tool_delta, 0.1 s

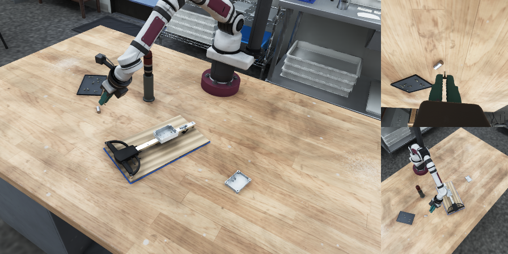R -253 600 803, -48 82 33, -57 -1 -82, 6. Camera 1448, 5 66 75, 100 -8 0

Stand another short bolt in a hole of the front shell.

R543529468486485483497
